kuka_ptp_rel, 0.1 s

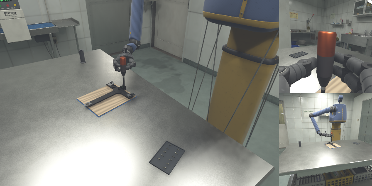R joints 32 73 -102 97 48 36 151, 554 -389 186, 61 79 -4, 79 -61 1, 28, tips 0 -27 176, 15 24 178, -15 24 178. Torso joints 939. Base. Camera 1064 524 669, -48 -69 -54, -82 57 0

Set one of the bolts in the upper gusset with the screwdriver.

PTP_REL {A1 -0.16, A2 -0.02, A3 0.04, A4 -0.21, A5 0.18, A6 0.16, A7 0.12}
GRIP(13.2)
